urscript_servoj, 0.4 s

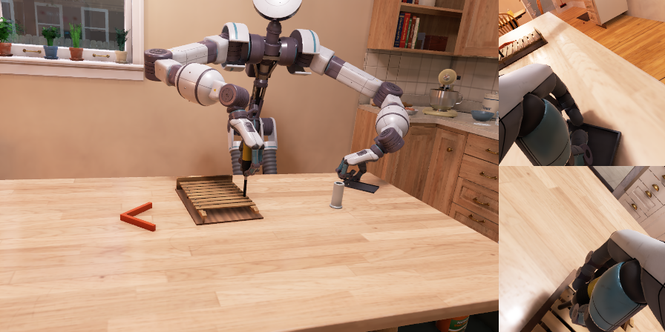R joints 94 54 -84 90 66 -53 21, 809 -309 139, -9 -9 -99, 94 33 -11, 21, tips 22 39 152, 34 79 154, 9 81 154. L joints 78 50 -79 85 116 -66 -76, 624 216 15, -18 -8 -98, 11 99 -10, 0, tips 24 -44 133, 27 -73 135, 9 -54 92. Torso joints 490. Base. Camera 2050 -702 539, -91 30 -29, 29 96 8
servoj([1.6446, 0.9380, -1.4730, 1.5648, 1.1513, -0.9333, 0.3712]) # right
rq_move(210) # right
set_thumb([0.022, 0.039, 0.152]) # right
set_index([0.034, 0.079, 0.154]) # right
set_middle([0.009, 0.081, 0.154]) # right
servoj([1.3649, 0.8810, -1.3842, 1.4770, 2.0328, -1.1464, -1.3210]) # left
rq_move(255) # left
set_thumb([0.024, -0.044, 0.133]) # left
set_index([0.027, -0.073, 0.135]) # left
set_middle([0.009, -0.054, 0.092]) # left
set_torso([0.490])
set_base([0.000, 0.000, 0.0000])

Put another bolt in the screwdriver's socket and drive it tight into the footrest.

servoj([1.6447, 0.9399, -1.4717, 1.5683, 1.1502, -0.9316, 0.3740]) # right
rq_move(242) # right
set_thumb([0.024, 0.062, 0.144]) # right
set_index([0.032, 0.072, 0.152]) # right
set_middle([0.009, 0.068, 0.148]) # right
servoj([1.3618, 0.8836, -1.3842, 1.4815, 2.0319, -1.1443, -1.3204]) # left
set_middle([0.009, -0.054, 0.093]) # left
